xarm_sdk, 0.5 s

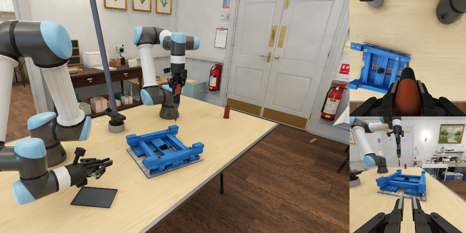R 424 -326 115, 0 100 -9, 100 0 0, 16. L 339 182 301, 2 0 -100, 0 100 0, 36. Camera 1106 -685 624, -62 69 -38, 73 68 4
right.set_servo_cartesian([424.1, -325.8, 115.0, -177.7, -84.6, 88.0])
right.set_gripper_position(159)
left.set_servo_cartesian([338.7, 182.3, 301.2, -180.0, 1.4, -180.0])
left.set_gripper_position(360)

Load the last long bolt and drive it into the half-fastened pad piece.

right.set_servo_cartesian([424.2, -326.0, 115.3, -177.2, -84.6, 87.5])
left.set_servo_cartesian([339.5, 181.8, 297.1, -180.1, 1.3, -180.0])
left.set_gripper_position(9)
